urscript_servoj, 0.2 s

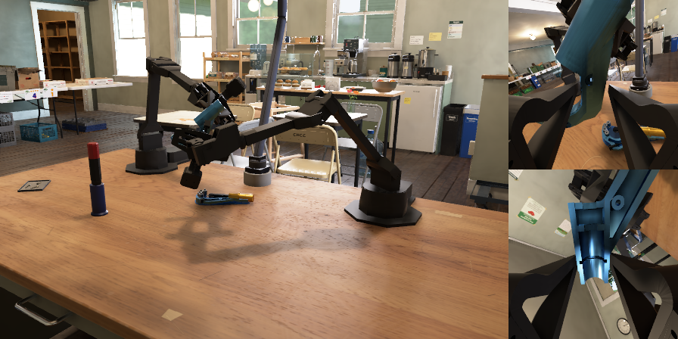R joints 77 14 97 -113 44 70, 315 54 300, 79 61 0, -39 50 -77, 35. L joints 34 44 60 86 107 56, 346 38 229, -79 -61 0, -58 74 -33, 36. Camera 1244 776 450, -81 -52 -26, -54 84 0
servoj([1.3413, 0.2402, 1.6875, -1.9724, 0.7607, 1.2164]) # right
rq_move(120) # right
servoj([0.6019, 0.7704, 1.0473, 1.4940, 1.8689, 0.9704]) # left
rq_move(114) # left

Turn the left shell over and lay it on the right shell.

rq_move(158) # right
servoj([0.6019, 0.7670, 1.0540, 1.4948, 1.8659, 0.9667]) # left
rq_move(186) # left
